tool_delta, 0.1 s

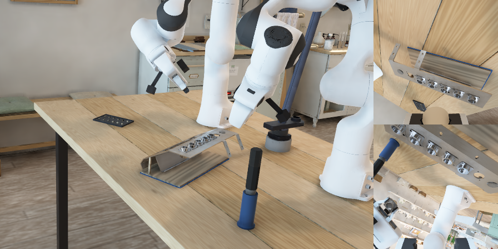R 19 331 1396, 63 62 -47, 24 42 88, 34. L 201 343 1177, -9 86 51, -51 40 -76, 22. Camera 595, 3 31 95, 100 -8 0

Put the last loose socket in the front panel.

R501490521504496489500 L453488530507496510478
